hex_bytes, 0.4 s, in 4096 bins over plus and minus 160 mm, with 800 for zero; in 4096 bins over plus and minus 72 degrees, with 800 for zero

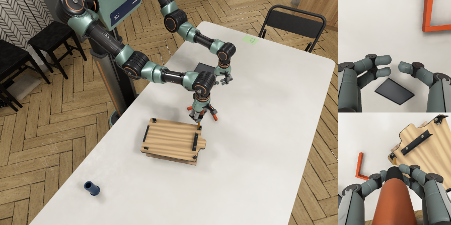R 98 878 563, 0 100 2, -74 1 -67, 19, tips 0 -20 145, 12 15 146, -12 16 146. L 241 986 850, 0 100 0, -98 0 -18, 11, tips 0 15 130, 12 -13 131, -12 -13 131. Base. Camera 1088, -4 83 56, 100 5 0

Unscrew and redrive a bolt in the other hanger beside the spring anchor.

8027F875F800800800F7D800800800800800800800800800800800800800800800EAE800800800800800800800800800800800800
